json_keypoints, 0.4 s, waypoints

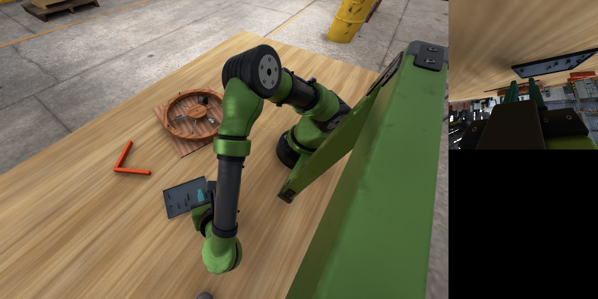R 166 349 42, 63 -42 -65, 56 83 0, 24. Camera 23 444 534, 34 -44 -83, -79 -61 0
{"arm": {"points": [90.6, 400.1, 120.8, 153.5, 331.1, 42.3, 178.3, 367.8, 42.4]}}

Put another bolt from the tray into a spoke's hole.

{"arm": {"points": [91.6, 401.4, 112.3, 155.9, 334.5, 33.7, 177.9, 367.0, 33.8]}}
